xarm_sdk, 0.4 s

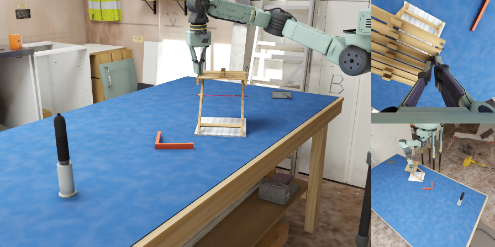R 754 249 227, 0 -1 -100, 62 79 -1, 5. Base. Camera -122 1554 529, 56 -77 -32, -81 -58 -1
arm.set_servo_cartesian([753.8, 249.4, 226.8, -179.6, 0.5, 141.8])
arm.set_gripper_position(35)
base.move(0.0, 0.0, 0.0)

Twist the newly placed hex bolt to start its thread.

arm.set_servo_cartesian([753.4, 249.1, 224.8, -179.5, 0.4, 141.0])
arm.set_gripper_position(0)
base.move(0.1, 0.1, 0.0)
